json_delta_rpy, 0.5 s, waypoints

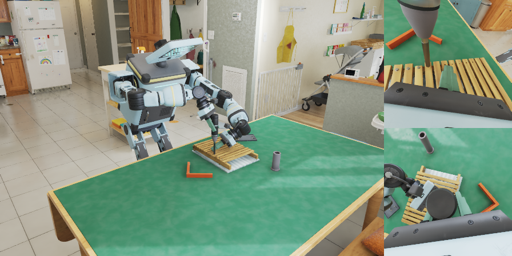R 631 -3 209, 47 23 -86, 43 -90 -1, 36. L 589 25 60, -33 -78 -53, -92 39 0, 0. Base. Camera 1716 -1017 804, -73 57 -37, 62 78 0

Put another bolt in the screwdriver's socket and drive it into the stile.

{"right": {"position": {"x": -0.2, "y": 0.2, "z": -8.7}, "rotation": {"roll": 0.1, "pitch": 0.4, "yaw": 0.0}, "grip": 0.24}, "left": {"position": {"x": 0.3, "y": -0.1, "z": -0.9}, "rotation": {"roll": 0.1, "pitch": 0.0, "yaw": 0.0}}, "base": {"forward": 0.2, "left": 0.0, "turn_left": 0.0}}
